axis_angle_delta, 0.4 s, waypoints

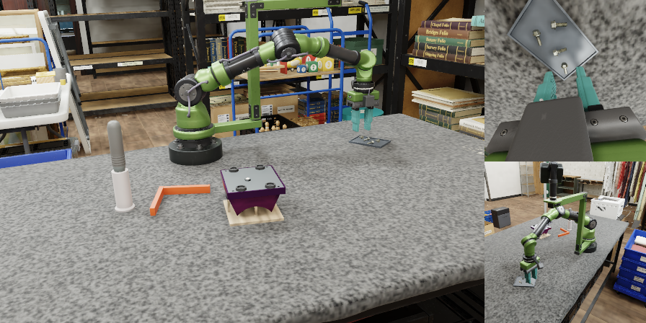R 72 563 44, 0 0 -100, -6 -100 0, 34. Camera 1345 -289 467, -89 29 -34, 33 94 -4

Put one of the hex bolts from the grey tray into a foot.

position: 0.1 0.0 -2.7; rotation: -0.04 0.01 -1.00 0.8; gripper: 2.6
